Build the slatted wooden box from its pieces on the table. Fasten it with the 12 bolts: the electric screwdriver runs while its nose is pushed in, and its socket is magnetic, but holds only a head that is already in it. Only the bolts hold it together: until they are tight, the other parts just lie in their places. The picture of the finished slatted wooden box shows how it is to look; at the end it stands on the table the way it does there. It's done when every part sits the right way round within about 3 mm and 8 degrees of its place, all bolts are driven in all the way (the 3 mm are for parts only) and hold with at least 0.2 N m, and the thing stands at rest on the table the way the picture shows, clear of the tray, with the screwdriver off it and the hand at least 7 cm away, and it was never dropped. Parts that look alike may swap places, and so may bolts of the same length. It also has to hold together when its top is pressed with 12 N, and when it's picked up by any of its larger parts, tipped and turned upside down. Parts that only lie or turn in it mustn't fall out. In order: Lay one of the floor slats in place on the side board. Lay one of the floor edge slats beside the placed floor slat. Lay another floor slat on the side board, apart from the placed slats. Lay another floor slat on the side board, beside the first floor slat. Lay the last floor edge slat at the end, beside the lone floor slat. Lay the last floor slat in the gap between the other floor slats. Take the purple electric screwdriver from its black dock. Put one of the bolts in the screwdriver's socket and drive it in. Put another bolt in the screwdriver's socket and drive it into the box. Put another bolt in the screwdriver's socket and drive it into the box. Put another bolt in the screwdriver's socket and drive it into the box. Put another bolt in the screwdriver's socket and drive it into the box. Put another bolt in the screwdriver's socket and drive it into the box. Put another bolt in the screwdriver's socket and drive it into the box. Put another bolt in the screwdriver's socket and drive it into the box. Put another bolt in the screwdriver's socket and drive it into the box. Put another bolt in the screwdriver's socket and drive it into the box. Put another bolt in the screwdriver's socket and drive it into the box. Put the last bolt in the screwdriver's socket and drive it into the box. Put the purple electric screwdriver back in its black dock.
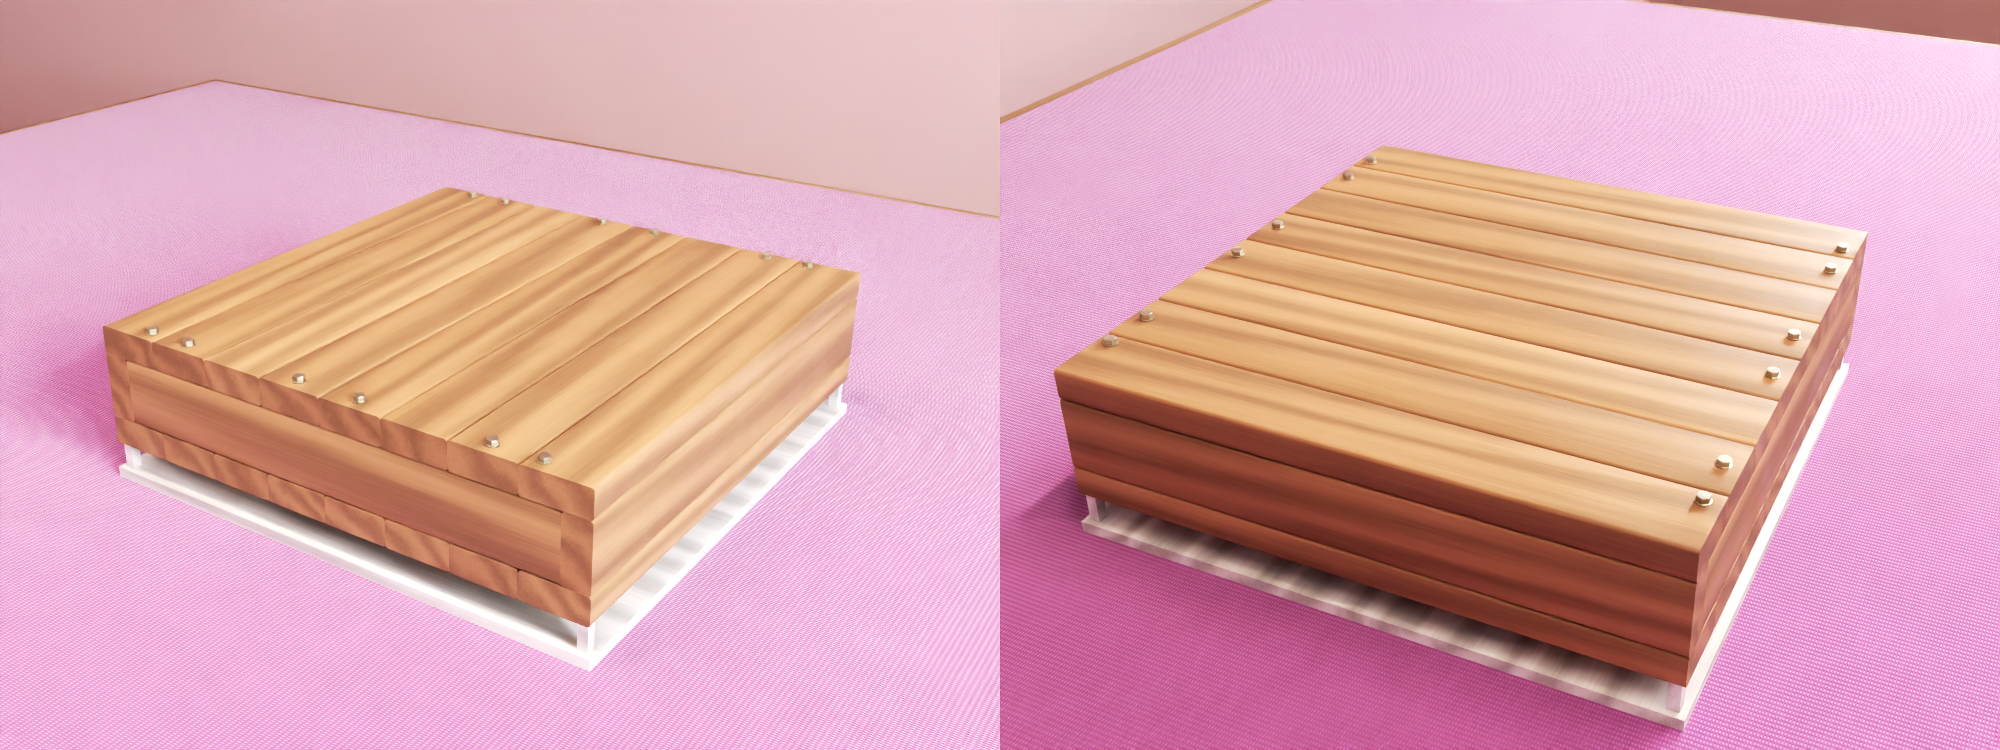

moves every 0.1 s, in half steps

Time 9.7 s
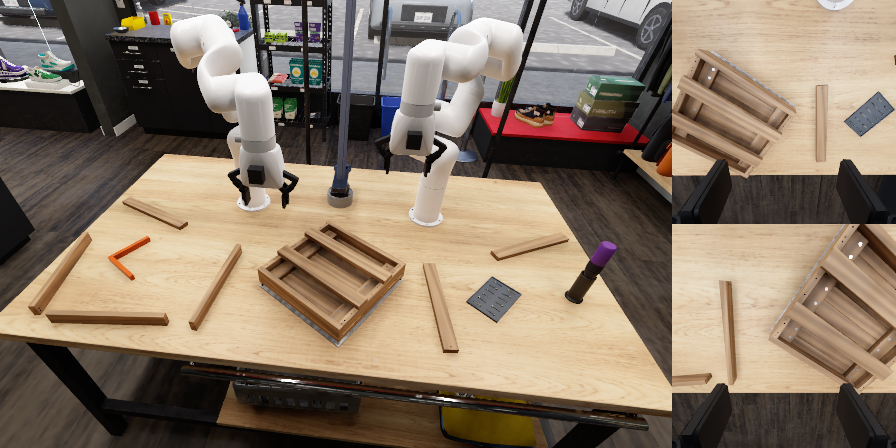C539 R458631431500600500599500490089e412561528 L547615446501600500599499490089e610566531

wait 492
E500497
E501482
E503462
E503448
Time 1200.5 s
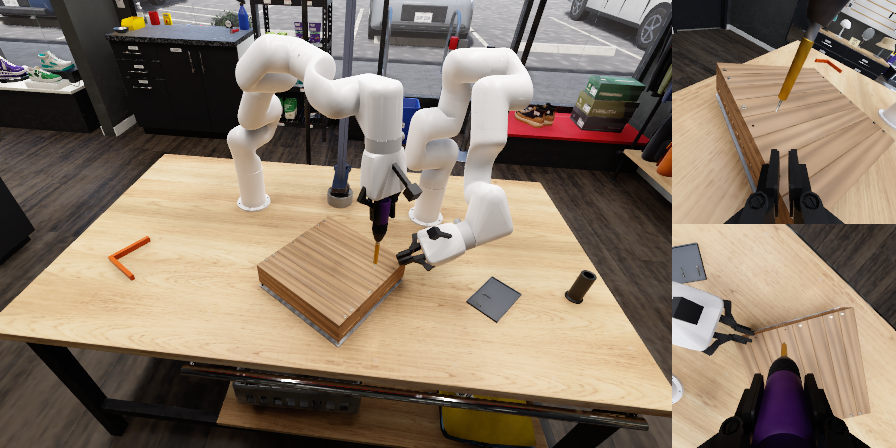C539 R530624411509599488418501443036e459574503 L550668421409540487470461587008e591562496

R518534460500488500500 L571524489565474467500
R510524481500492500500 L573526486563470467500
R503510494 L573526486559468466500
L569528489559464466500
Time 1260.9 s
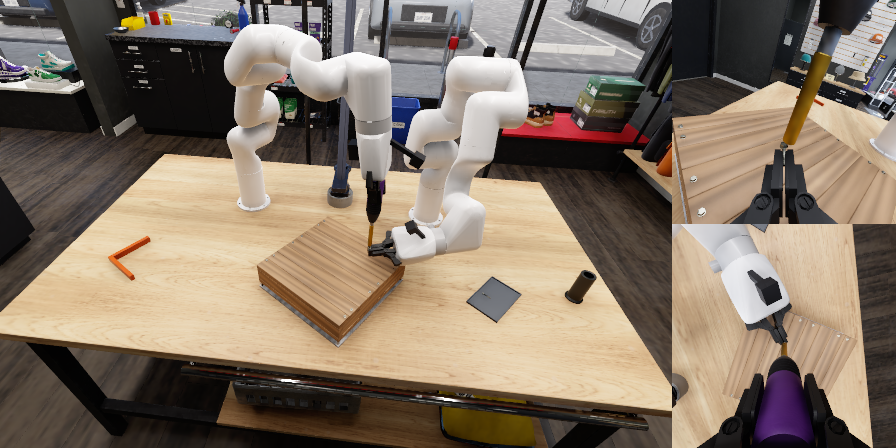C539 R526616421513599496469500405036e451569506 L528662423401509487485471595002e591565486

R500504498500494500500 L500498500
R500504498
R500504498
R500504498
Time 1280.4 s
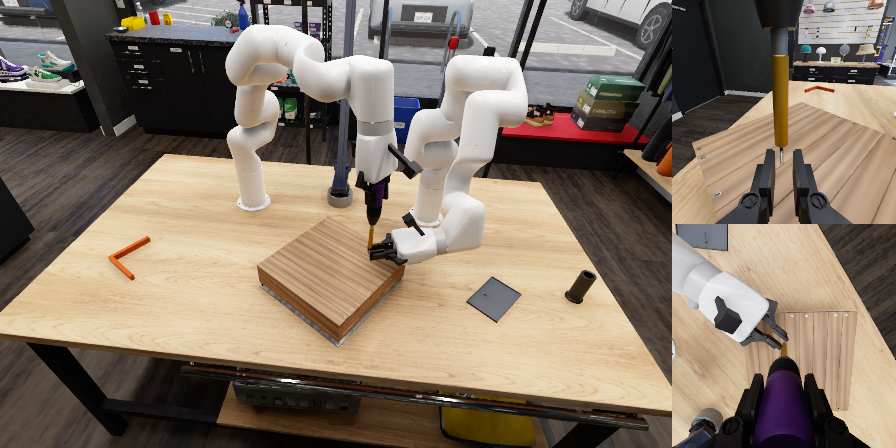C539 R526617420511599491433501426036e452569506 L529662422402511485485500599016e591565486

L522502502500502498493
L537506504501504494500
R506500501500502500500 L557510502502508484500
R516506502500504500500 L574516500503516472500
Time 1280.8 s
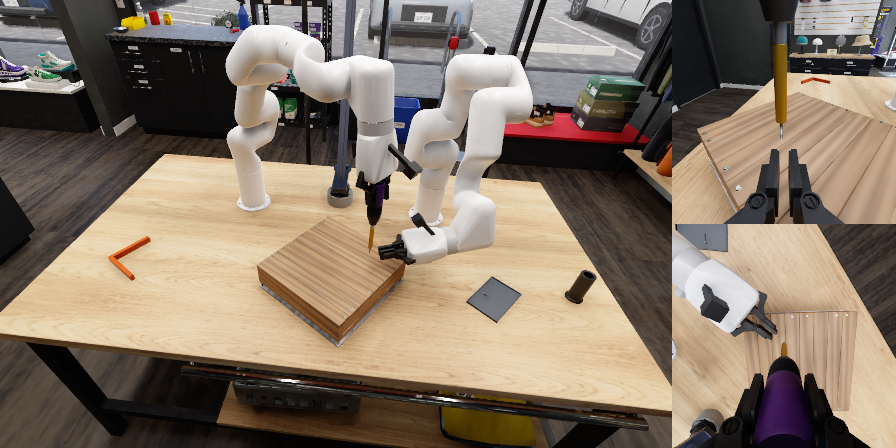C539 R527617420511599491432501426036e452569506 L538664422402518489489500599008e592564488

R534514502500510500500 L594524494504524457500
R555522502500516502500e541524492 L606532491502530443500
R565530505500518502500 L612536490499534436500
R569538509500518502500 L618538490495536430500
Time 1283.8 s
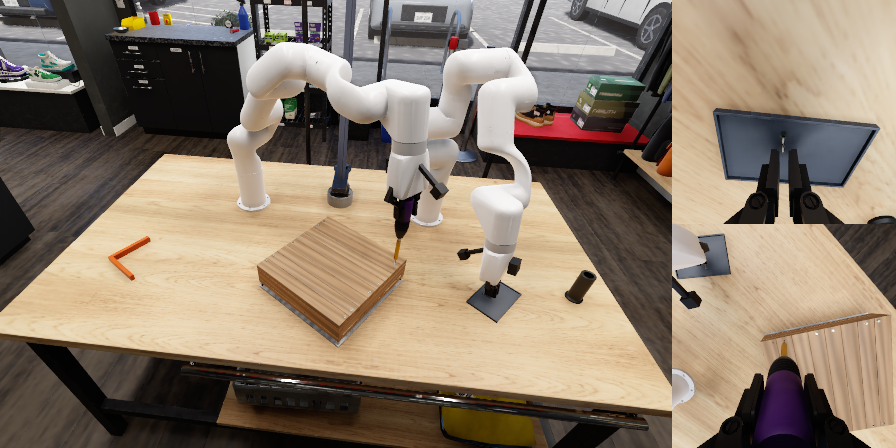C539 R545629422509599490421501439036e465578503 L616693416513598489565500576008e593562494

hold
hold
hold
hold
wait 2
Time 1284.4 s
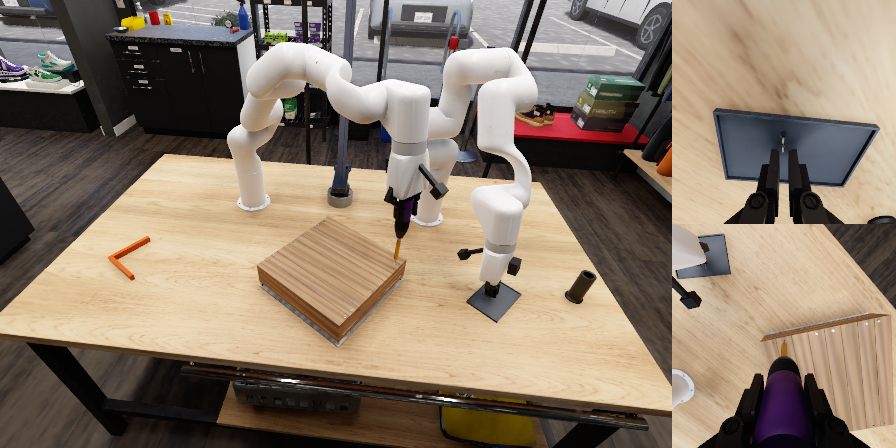C539 R545629422509599490421501439036e465578503 L616693416513598489565500576008e593562494

hold
hold
hold
hold
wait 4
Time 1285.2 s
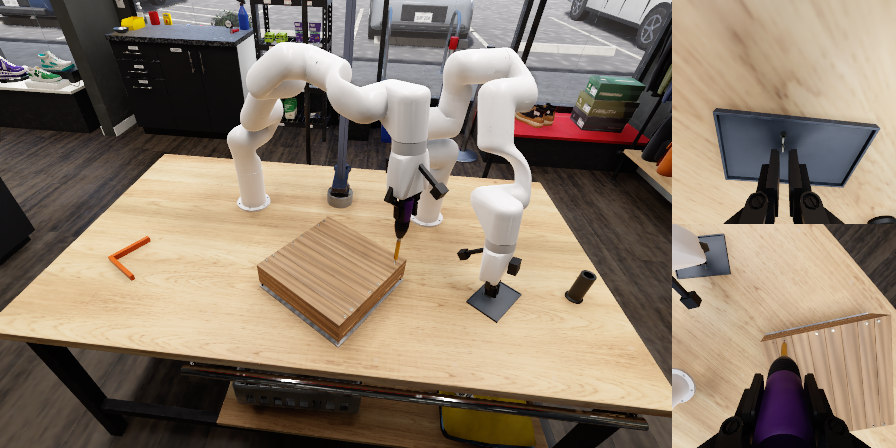C539 R545629422509599490421501439036e465578503 L616693416513598489565500576008e593562494

hold
R498500500
R498504500
R498508500
R498510500
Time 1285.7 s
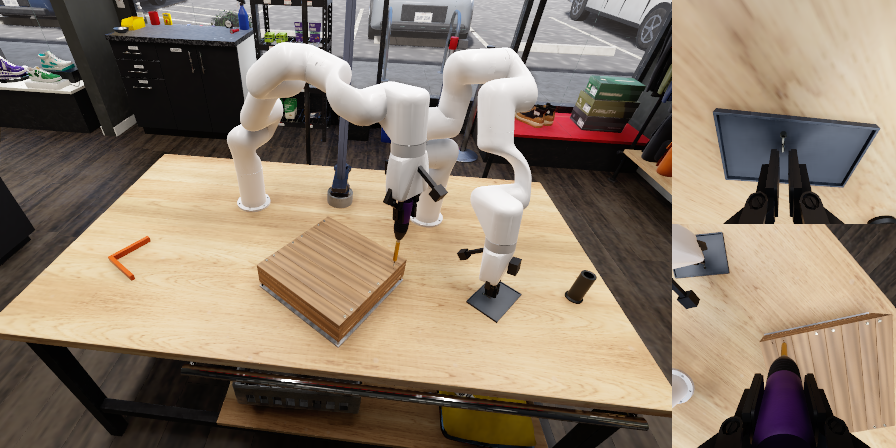C539 R544630422509599490421500439036e464578503 L616693416513598489565500576008e593562494

R500510500
R500506502
R500506502
R500504500
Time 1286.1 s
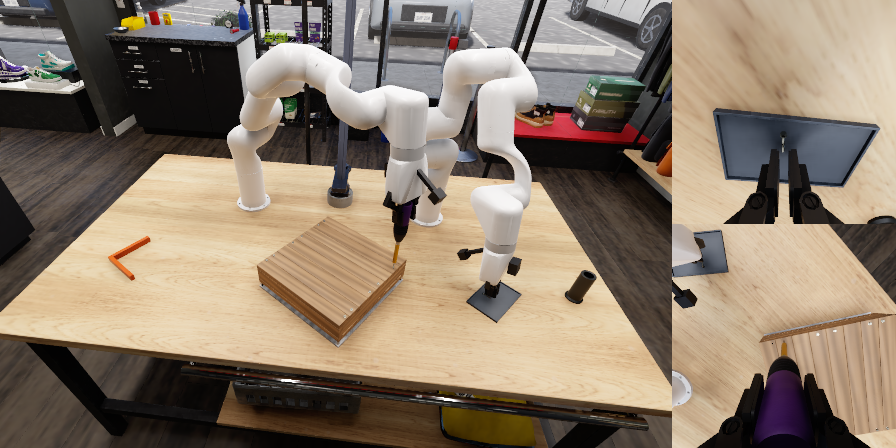C539 R544632422509599490421500439036e464577504 L616693416513598489565500576008e593562494

R500504500
R500506500
R500510500
R500514500
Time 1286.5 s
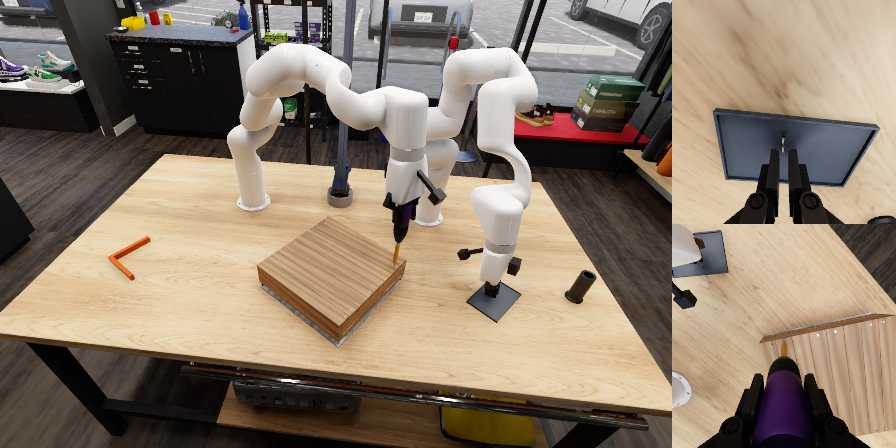C539 R545632422509599489421501439036e464577504 L616693416513598489565500576008e593562494

R500516500
hold
R500512502
R500494500500500500500
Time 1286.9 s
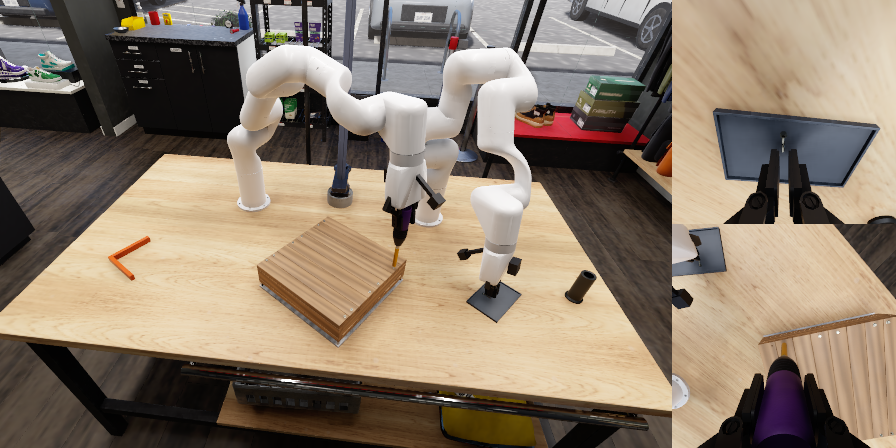C539 R545635422509599489421500439036e464577504 L616693416513598489565500576008e593562494

hold
hold
hold
hold
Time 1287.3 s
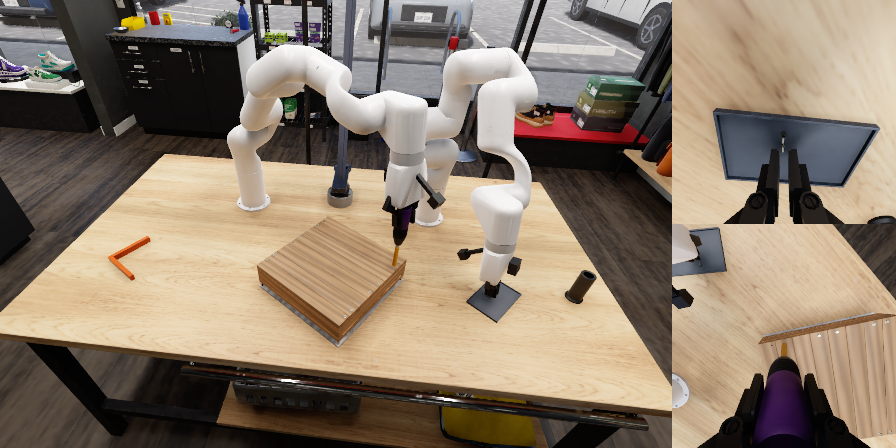C539 R545635422509599490421501439036e464577504 L616693416513598489565500576008e593562494

hold
hold
hold
hold
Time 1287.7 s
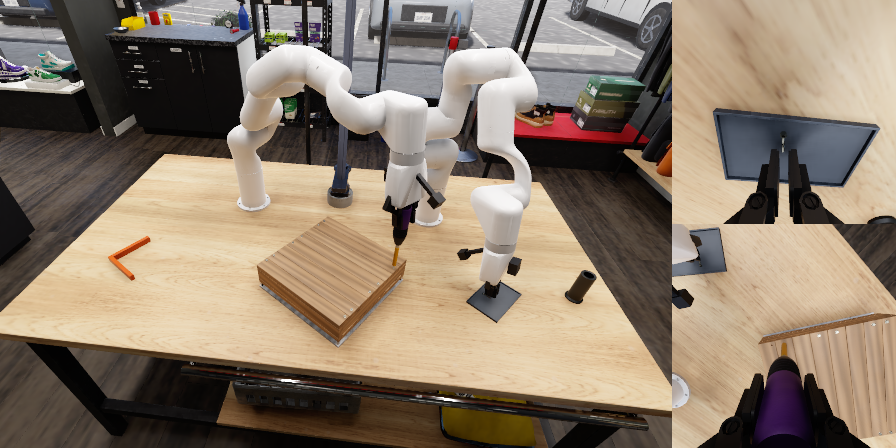C539 R545635422509599490421501439036e464577504 L616693416513598489565500576008e593562494

hold
hold
hold
hold
hold
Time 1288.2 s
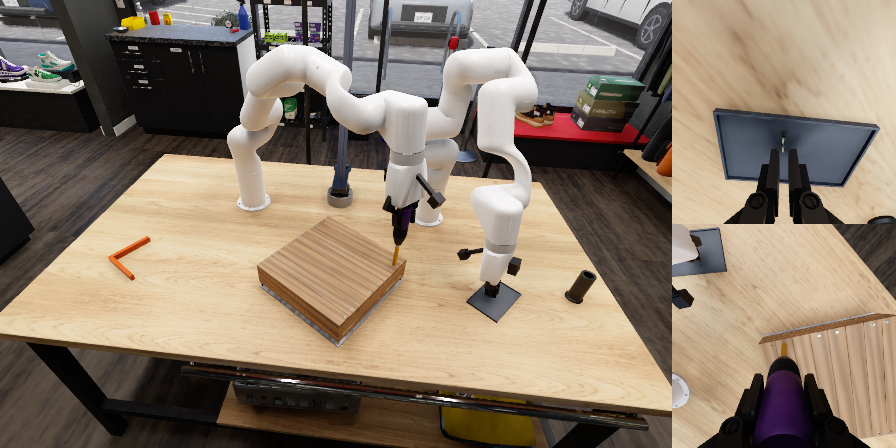C539 R545635422509599490421501439036e464577504 L616693416513598489565500576008e593562494

hold
hold
hold
hold
hold
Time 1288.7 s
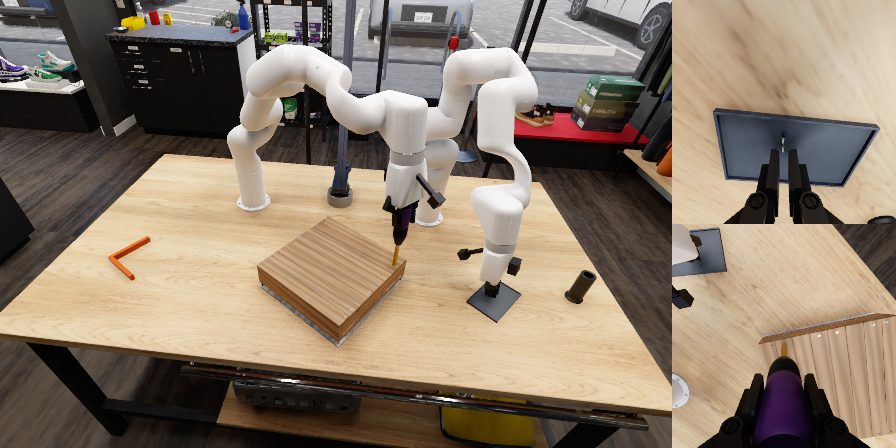C539 R545635422509599490421501439036e464577504 L616693416513598489565500576008e593562494

hold
hold
L500502502
L498506502500502500500
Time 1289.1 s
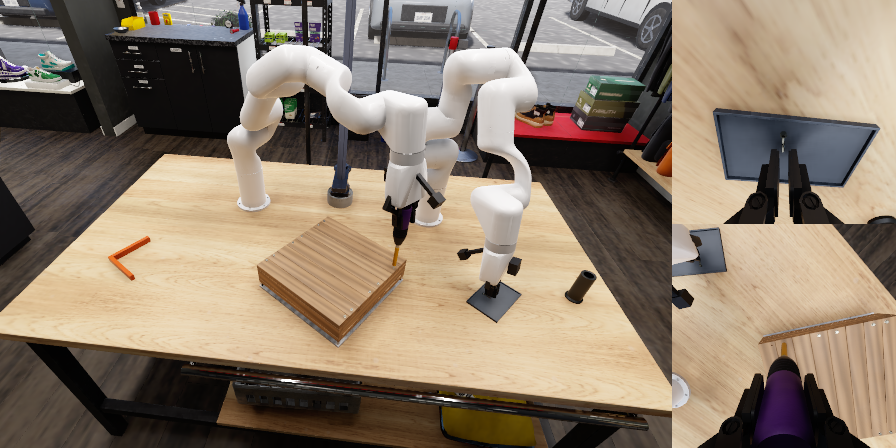C539 R545635422509599490421501439036e464577504 L616693416513598489565500576008e593562494

L498510502
L498510500500502500500
L498510500500502500500
L498508500
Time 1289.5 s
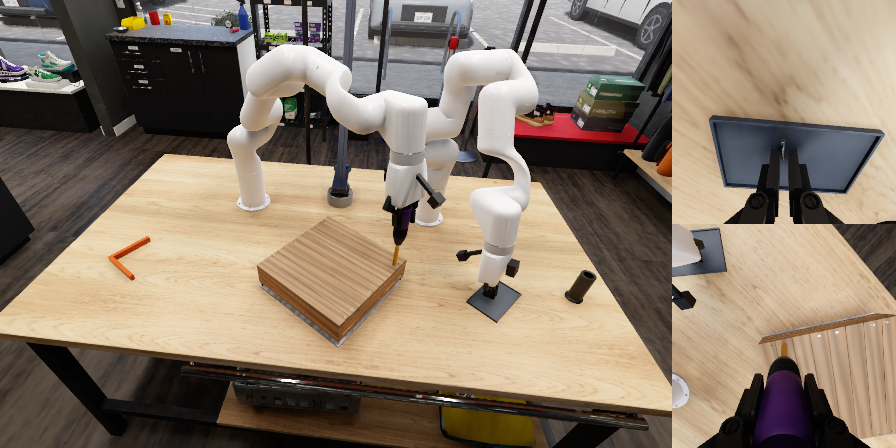C539 R545635422509599490421501439036e464577504 L616695417513599489566500575008e593563493

L498506500
L498506500
L498506500
L498504500
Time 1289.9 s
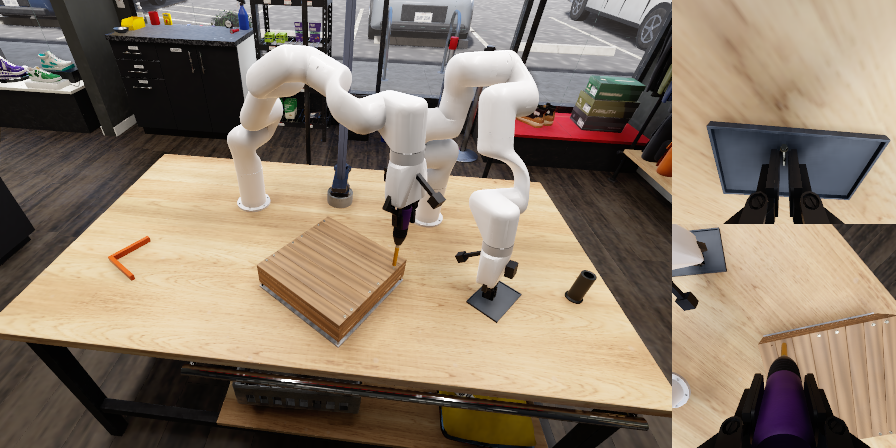C539 R545635422509599490421501439036e464577504 L615697417513599489566500575008e594563491

L500504500
hold
L500500500
hold
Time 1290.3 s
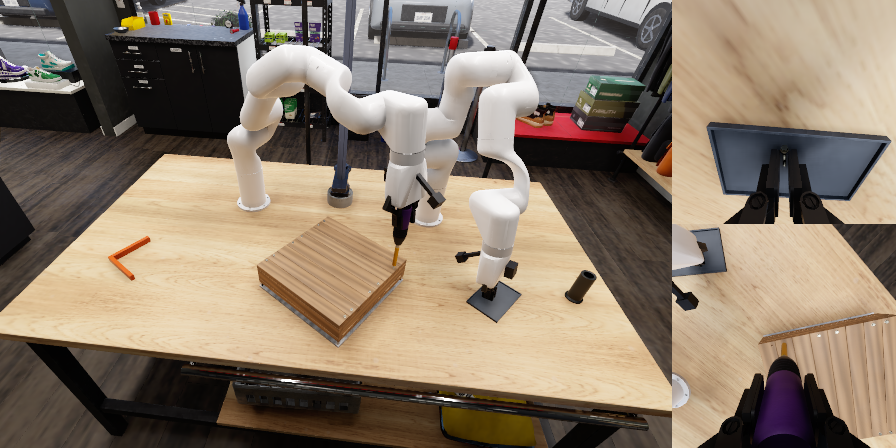C539 R545635422509599490421501439036e464577504 L615697417513599489566500575008e594563491

hold
hold
hold
hold
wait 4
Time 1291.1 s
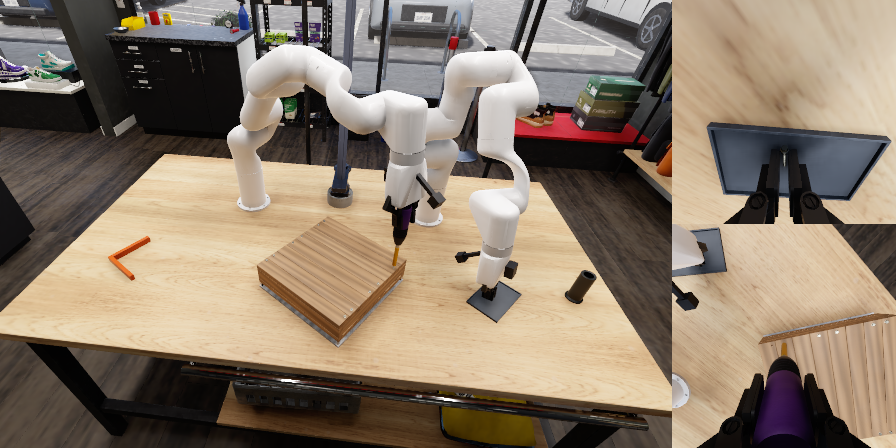C539 R545635422509599490421501439036e464577504 L615697417513599489566500575008e594563491

R500500500 L500500500500500500495
R500506500
R500512502
R498514502
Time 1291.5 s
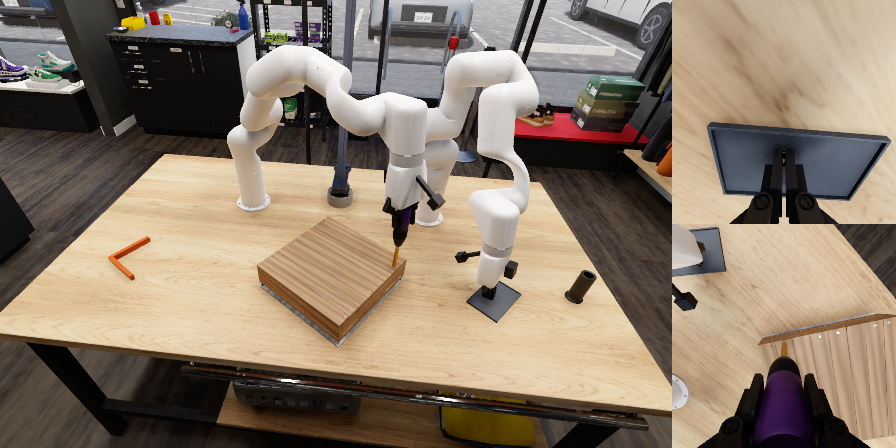C539 R545636422509599490421501439036e464577504 L615697417513599489566500575003e594563491

R498510502
R498516502
R496520502
hold
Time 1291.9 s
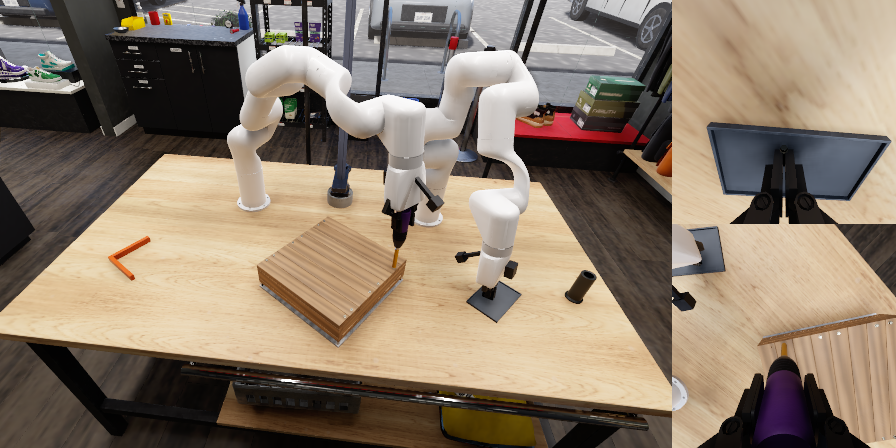C539 R544637422509599489421501439036e464577504 L615697417513599489566500575002e594563491

R498514502
hold
hold
hold
